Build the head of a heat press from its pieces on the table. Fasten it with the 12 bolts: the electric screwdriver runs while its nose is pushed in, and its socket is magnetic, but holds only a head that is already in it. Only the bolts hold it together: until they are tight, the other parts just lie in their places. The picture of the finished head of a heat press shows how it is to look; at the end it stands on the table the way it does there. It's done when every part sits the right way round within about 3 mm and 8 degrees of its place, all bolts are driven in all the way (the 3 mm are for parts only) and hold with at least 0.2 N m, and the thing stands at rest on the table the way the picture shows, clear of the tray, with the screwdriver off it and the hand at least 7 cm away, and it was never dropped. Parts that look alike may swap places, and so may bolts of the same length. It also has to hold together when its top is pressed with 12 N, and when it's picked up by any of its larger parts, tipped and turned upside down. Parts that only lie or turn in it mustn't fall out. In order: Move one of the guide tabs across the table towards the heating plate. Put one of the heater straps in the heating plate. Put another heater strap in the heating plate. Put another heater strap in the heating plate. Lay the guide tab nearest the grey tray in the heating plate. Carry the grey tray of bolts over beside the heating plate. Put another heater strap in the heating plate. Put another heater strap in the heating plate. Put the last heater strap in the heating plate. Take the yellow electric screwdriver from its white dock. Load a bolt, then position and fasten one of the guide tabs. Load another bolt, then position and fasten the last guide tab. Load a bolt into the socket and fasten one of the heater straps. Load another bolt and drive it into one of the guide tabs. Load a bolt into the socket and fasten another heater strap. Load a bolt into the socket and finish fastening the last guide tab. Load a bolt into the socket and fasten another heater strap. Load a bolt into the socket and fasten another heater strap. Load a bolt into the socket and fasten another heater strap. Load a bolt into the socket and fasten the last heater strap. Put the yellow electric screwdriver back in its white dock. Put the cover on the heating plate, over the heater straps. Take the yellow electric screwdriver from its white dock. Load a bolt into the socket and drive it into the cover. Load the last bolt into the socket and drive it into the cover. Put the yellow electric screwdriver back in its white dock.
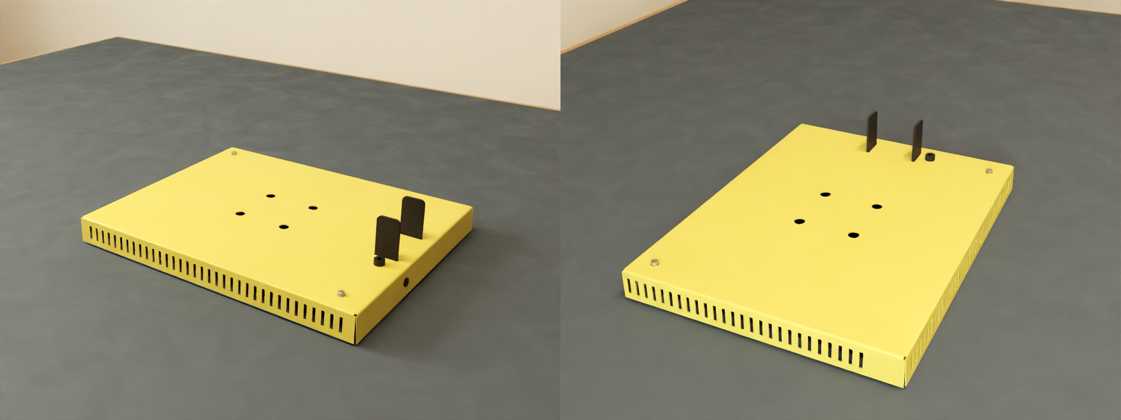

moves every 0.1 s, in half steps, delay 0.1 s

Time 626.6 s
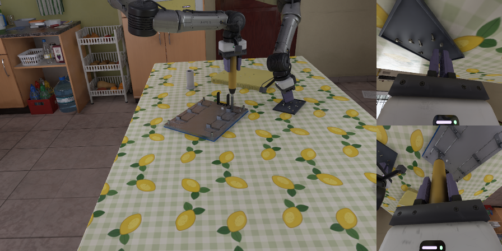C527 R542590544500600500404500473031e464533522 L607634564534594504488500599007e614536620

R497506501 L500510500
R498504499 L500508500
R501502498 L500508500
R502504501 L501506498
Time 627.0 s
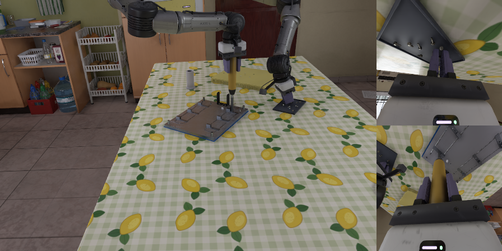C527 R542591544500600500404500473031e464534522 L607636564534594504488500599007e613538620

R502504504 L500504500
R500504504 L500504500
R495502504 L500506500500500500493
R493502500
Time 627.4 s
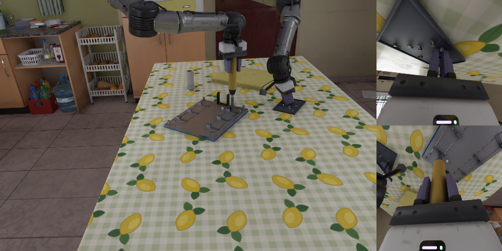C527 R542591544500600500404500473031e464534522 L607636564534594504488500599007e613538620

R496504495
R500504496
R504504500
R502504504 L499506502
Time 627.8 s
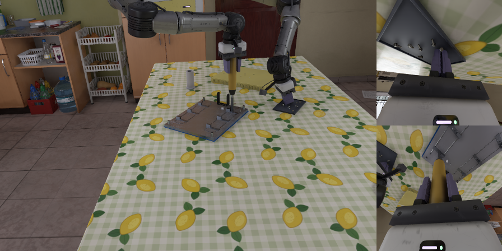C527 R542591544500600501404500473031e463534522 L607636564534594504488500599002e613538620

R499504506
R495506504
R497508501
hold
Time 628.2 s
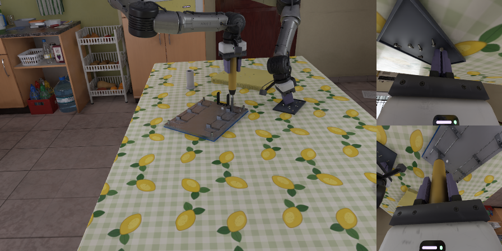C527 R542592544500600500404500473031e464534522 L607636564534594504488500599002e613538620

hold
hold
hold
hold
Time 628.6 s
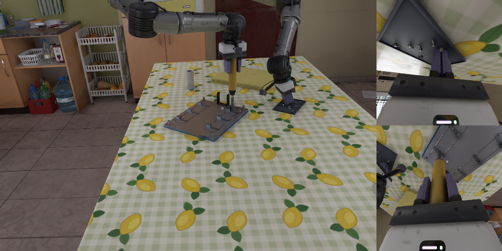C527 R542592544500600500404500473031e464535522 L607636564534594504488500599002e613538620

hold
hold
hold
hold
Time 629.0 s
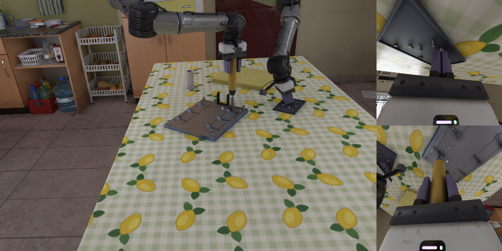C527 R542592544500600500404500473031e464535522 L607636564534594504488500599002e613538620

hold
hold
hold
hold
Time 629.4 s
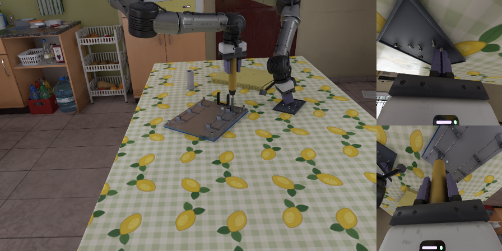C527 R542592544500600500404500473031e464535522 L607636564534594504488500599002e613538620

hold
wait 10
R497506501 L499502502
R497508501 L499498502
R497510501 L499488502e503486499
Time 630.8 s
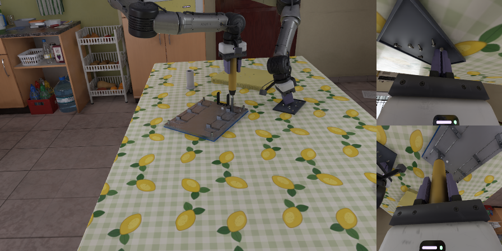C527 R542592544500600500404500473031e464535522 L607636564534594504488500599002e613538620

R499510502 L499476502
L489472503496500507500
L475478506492498516500
L457480509489494530500
